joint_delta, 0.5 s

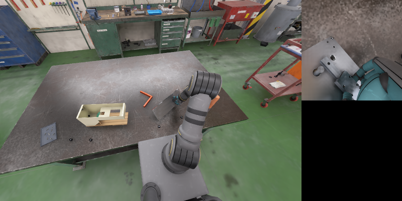R joints 27 35 -3 113 39 29 84, 472 -145 811, 69 45 -56, -47 -31 -83, 6, tips 15 26 91, 15 51 90, 5 38 53. Torso joints 529. Base. Camera 12 144 1493, 58 -12 -81, -20 -98 0

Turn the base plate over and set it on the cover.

R839573710548772542048495t501515491i502487494m500500500
